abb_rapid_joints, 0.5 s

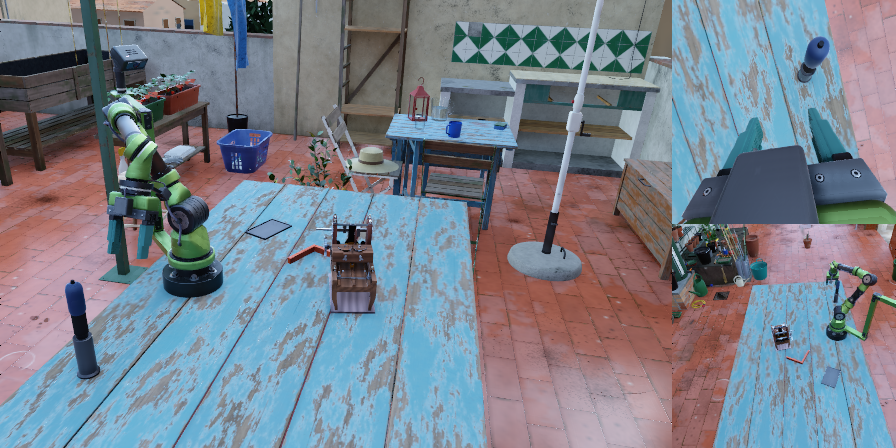R joints 51 -35 -53 120 -67 80 27, -223 -250 268, -29 -25 -92, -64 77 -1, 62. Camera -461 -1364 811, 53 75 -40, 83 -56 4
MoveAbsJ [51.4,-34.8,-52.7,120.2,-66.9,80.1,26.7], vmax, fine, tool0;
g_MoveTo 61.7;

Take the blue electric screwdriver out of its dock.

MoveAbsJ [39.2,-28.4,-79.2,109.3,-64.6,72.5,24.8], vmax, fine, tool0;
